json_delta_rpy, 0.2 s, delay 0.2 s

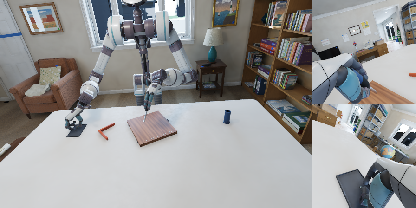R 530 -516 13, 13 -8 -99, 56 -82 14, 0, tips 24 44 133, 27 73 135, 8 54 93. L 540 57 179, 36 -29 -89, -92 2 -39, 22, tips 22 -36 153, 34 -79 154, 9 -78 154. Base. Camera 1546 199 760, -87 -7 -49, -4 100 -9

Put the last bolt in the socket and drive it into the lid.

{"right": {"position": {"x": 0.1, "y": -0.2, "z": -5.0}}, "left": {"grip": 0.06}}
